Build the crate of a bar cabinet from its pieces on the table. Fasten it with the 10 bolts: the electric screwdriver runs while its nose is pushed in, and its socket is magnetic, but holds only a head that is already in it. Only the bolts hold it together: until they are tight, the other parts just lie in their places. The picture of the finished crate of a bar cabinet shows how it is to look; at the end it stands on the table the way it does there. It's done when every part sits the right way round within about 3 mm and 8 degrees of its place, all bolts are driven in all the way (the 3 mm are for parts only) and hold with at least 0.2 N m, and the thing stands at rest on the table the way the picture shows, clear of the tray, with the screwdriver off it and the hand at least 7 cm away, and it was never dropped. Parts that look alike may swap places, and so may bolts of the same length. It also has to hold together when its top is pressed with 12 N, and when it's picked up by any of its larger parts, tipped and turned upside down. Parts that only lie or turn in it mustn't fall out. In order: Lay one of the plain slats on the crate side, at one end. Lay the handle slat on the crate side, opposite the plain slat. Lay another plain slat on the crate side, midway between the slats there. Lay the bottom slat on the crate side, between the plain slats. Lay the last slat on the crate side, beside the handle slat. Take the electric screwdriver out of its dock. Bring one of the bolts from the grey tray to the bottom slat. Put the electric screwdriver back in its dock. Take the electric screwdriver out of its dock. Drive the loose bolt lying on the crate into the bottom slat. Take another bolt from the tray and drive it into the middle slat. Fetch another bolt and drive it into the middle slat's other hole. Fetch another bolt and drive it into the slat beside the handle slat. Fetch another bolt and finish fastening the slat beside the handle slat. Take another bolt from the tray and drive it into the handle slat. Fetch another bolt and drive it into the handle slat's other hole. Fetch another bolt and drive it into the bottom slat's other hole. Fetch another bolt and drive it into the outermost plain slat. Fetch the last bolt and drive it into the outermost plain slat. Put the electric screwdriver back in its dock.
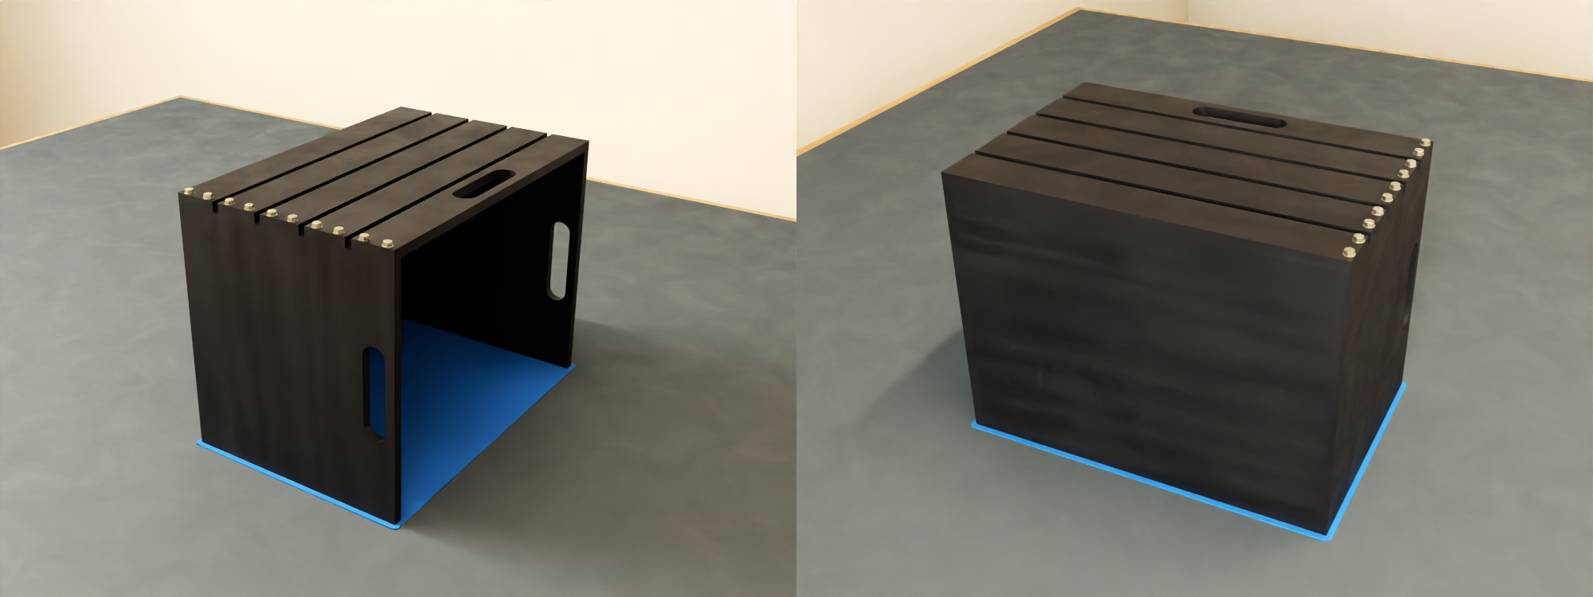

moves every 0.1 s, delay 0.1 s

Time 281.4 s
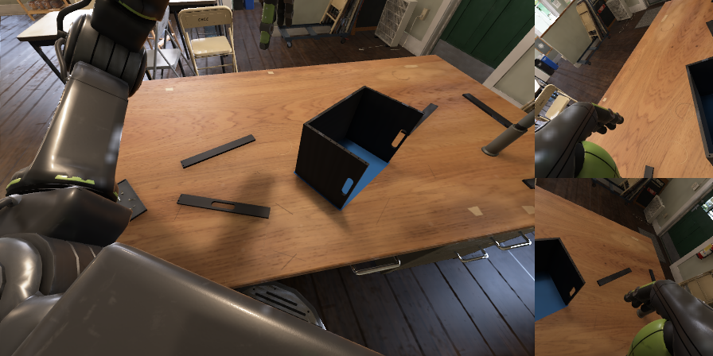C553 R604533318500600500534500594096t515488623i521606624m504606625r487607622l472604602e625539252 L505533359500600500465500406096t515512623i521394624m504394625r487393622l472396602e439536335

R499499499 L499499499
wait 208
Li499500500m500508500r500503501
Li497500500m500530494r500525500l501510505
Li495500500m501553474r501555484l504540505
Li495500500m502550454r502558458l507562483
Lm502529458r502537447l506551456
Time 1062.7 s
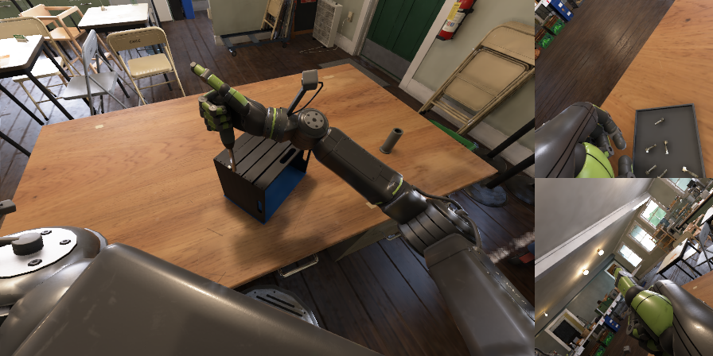C553 R467554324418490443445483582000t564595580i522535562m506532557r489529554l472542570e577588287 L340642284510600500599490495001t517465606i519441608m507457574r490460566l478461559e377528245

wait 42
L501499500
R501498500 L501503503
R501496500 L500509507
R501492500 L499515511500501501500
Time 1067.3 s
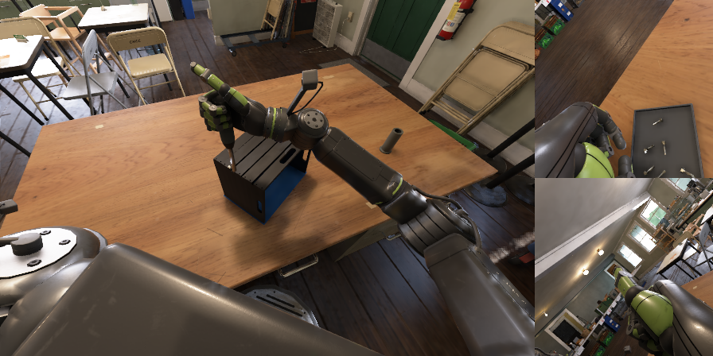C553 R467554325418490443445484582000t564595580i522535562m506532557r489529554l472542570e576588287 L340643285509600500599491495001t517465606i519441608m507457574r490460566l478461559e377528245

R501487499 L499518512500502501500
R501484498 L500517508
R501483499 L501515504
R501485499 L501510501
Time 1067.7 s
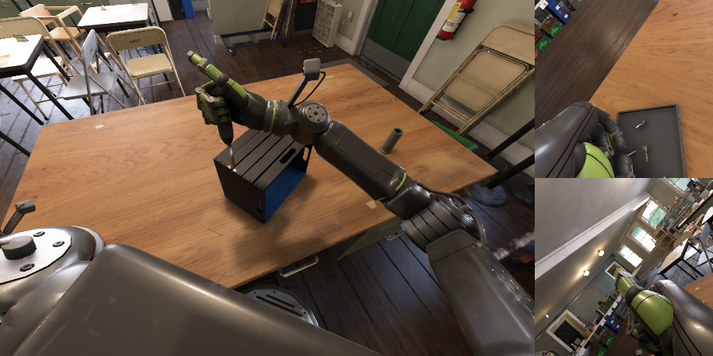C553 R467549324418489443445484582000t564595580i522535562m505532557r489529554l472542570e577585288 L339651289509600500599491493001t517465606i519441608m507457574r490460566l478461559e374535250

R501489498 L501505500
R503494495
R505497491
R507499484 Li499499501
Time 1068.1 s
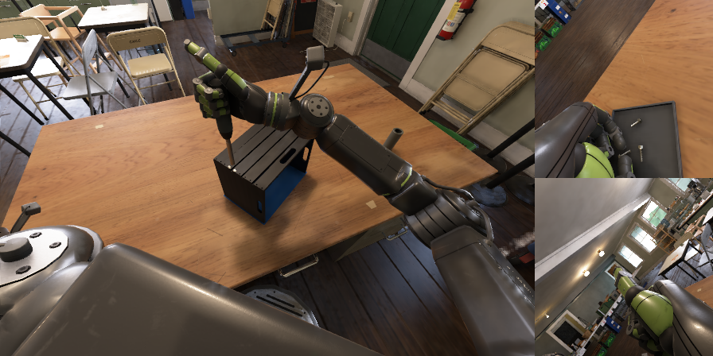C553 R468546323418489444445484582000t564595580i522535562m505532557r489529554l472542570e578583289 L339654290509600500599491493001t517465606i519441607m507457574r490460566l478461559e374537252

R509500478 L501500499t500495501i500504501
R510500475e519497494
R509499476 L502501499t500496500i500504500
R507498481 L502501500t500497499i500505500
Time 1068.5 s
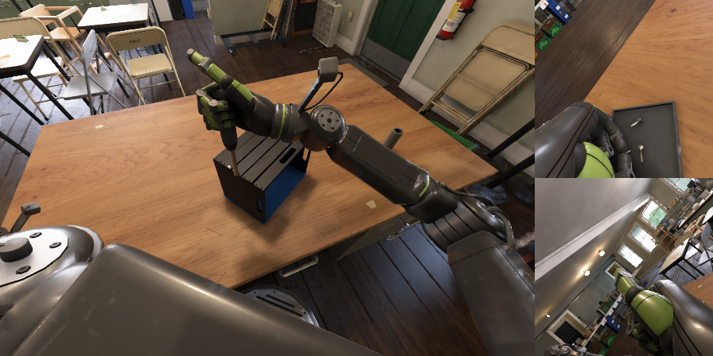C553 R471546314418489444446484582000t564595580i522535562m505532557r489529554l472542570e584582286 L339653290508600500599492493000t517461607i519445608m507457574r490460566l478461559e374537252

R505498487 Lt500497499i500504500
R503499494 L501500500t500501500i500499501
Lt500499498i500501499m500499499r500500499
Lm500500497r500500497l501500497
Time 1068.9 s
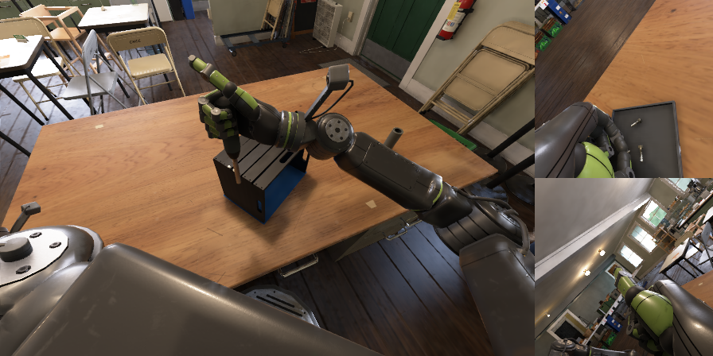C553 R472546310418489444446484582000t564595580i522535562m505532557r489529554l472542570e589582285 L339653290508600500599492493000t517460607i519447608m507457574r490460566l478461559e373537252

Lt500498498i500502499m500500497
Lt500498499m500500497r500500497
Lm500500497r500499498l500499498
Lm500500497r500499498
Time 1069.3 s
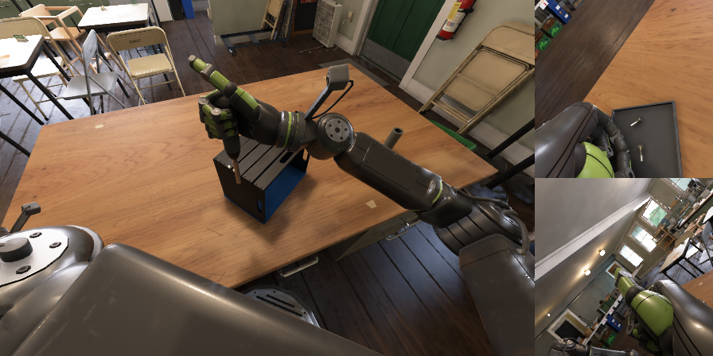C553 R473546310418489444445484582000t564595580i522535562m505532557r489529554l472542570e589582285 L339653290509600500599491493000t517460606i519447607m507456570r490460562l479461556e374537252

Ll500499498
Lr500499498
hold
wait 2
L501498500
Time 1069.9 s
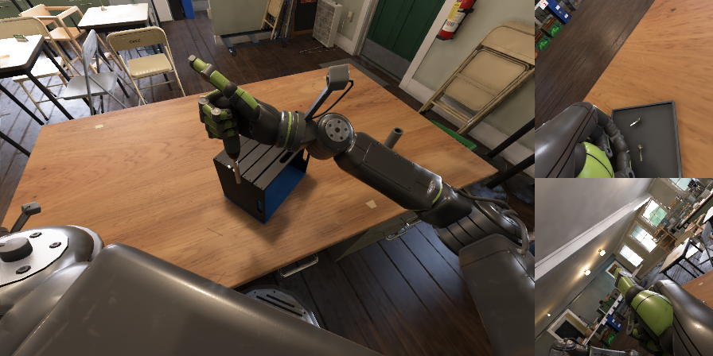C553 R473546310418489444445484582000t564595580i522535562m505532557r489529554l472542570e589582285 L339653290509600500599491493000t517460606i519447607m507457568r490458560l479459554e374537252

L501496500
L500491500
L500486499
L501486499
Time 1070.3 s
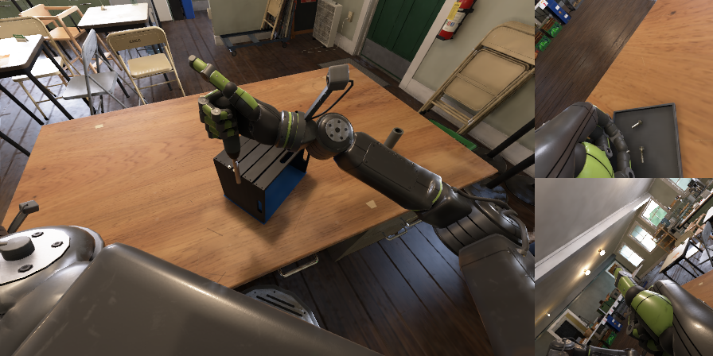C553 R473546310418489444445484582000t564595580i522535562m505532557r489529554l472542570e589582285 L339651290509600500599491493000t517460606i519447607m507457568r490458560l479459554e374536251

L501488500
L501493500
hold
hold
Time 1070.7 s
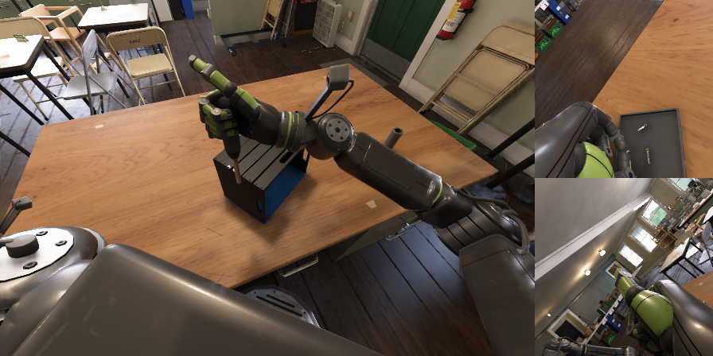C553 R473546310418489444445484582000t564595580i522535562m505532557r489529554l472542570e589582285 L339648290509600500599491493000t517460606i519447607m507457568r490458560l479459554e375533250

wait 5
L501496500
L501491500
L503484503499502499500
L508476507497504499500
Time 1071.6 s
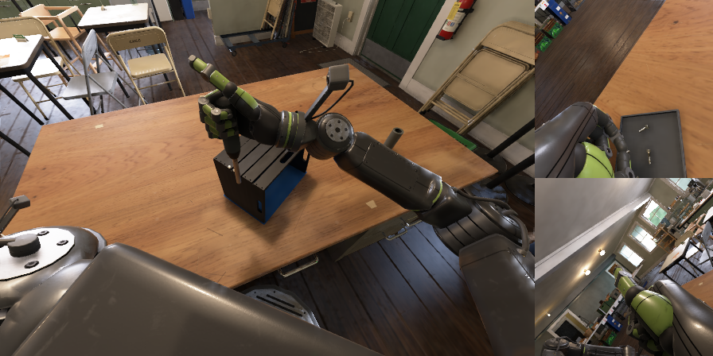C553 R473546310418489444445484582000t564595580i522535562m505532557r489529554l472542570e589582285 L339646290509600499599491493000t517460606i519447607m507457568r490458560l479459554e375532249

L516470515495509498500t501498500
L524469525494514496500
L530470532492518494500e507480513
L533472534491520494500i500503499
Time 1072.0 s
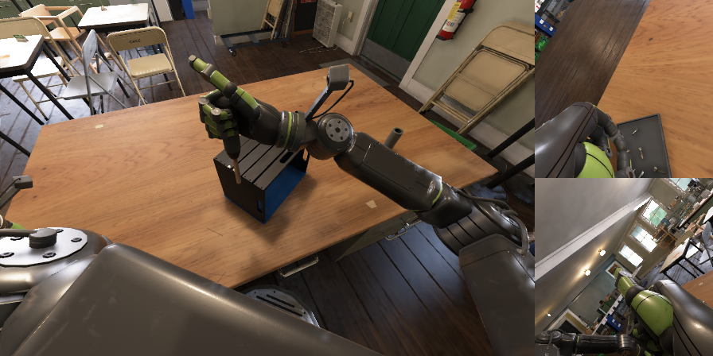C553 R473546310418489444445484582000t564595580i522535562m505532557r489529554l472542570e589582285 L347633298512599490597486478000t518460606i519447607m507457568r490458560l479459554e378522252

L534472534491522493500
L535472532492522493500t500498499
L537473530492522493500
L540475528492523493500
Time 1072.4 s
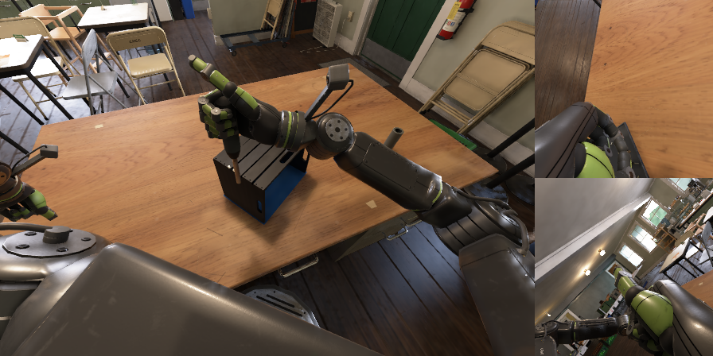C553 R473545310418489444445484582000t564595580i522535562m505532557r489529554l472542570e589582285 L362621312515595473583473452000t518460606i519447608m507457568r490458560l479459554e381516256

L541478527493524493500
L540481525494524492500
L540485524494524492500
L539489522494523493500
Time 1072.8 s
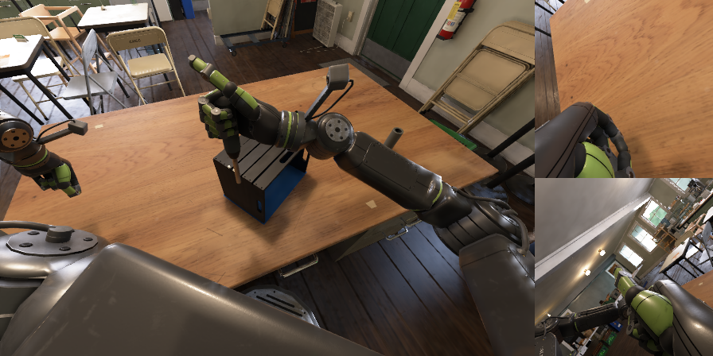C553 R472545310418489444445484582000t564595580i522535562m505532557r489529554l472542570e589582285 L379613323513590458559459430000t518460606i519447608m507457568r490458560l479459554e380516261

L540492521495523492500
L540492520496524492500
L540491518496525492500
L539490517496524492500
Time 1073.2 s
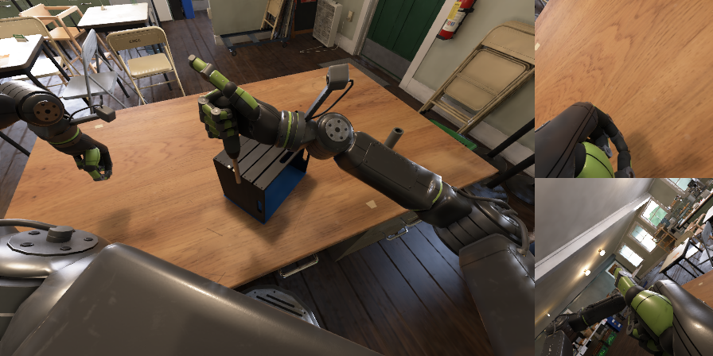C553 R472545310418489444445484582000t564595580i522535562m505532557r489529554l472542570e589582285 L395609332505585448526448418000t518460606i519447608m507457568r490458560l479459554e378524268

L539489516497523492500i501503498
L539487514498524492500
L539486512499524492500
L538485511499524492500
